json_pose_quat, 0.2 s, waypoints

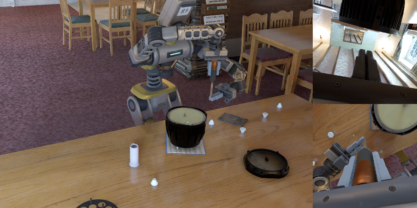R 444 -31 350, 0 0 -100, -46 -89 0, 31. L 444 -21 206, -3 -99 -14, 100 -3 0, 3. Base. Camera 1605 -1303 991, -71 56 -44, 61 79 2
{"right": {"position": [0.444, -0.031, 0.350], "rotation": [0.000, -0.972, 0.236, -0.002], "gripper": 0.031}, "left": {"position": [0.444, -0.021, 0.206], "rotation": [0.455, 0.543, 0.525, -0.472], "gripper": 0.003}, "base": [0.000, 0.000, 0.000]}

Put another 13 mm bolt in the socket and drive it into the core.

{"right": {"position": [0.444, -0.032, 0.349], "rotation": [0.003, -0.940, 0.340, 0.000], "gripper": 0.000}, "left": {"position": [0.443, -0.021, 0.206], "rotation": [0.454, 0.544, 0.526, -0.471], "gripper": 0.005}}
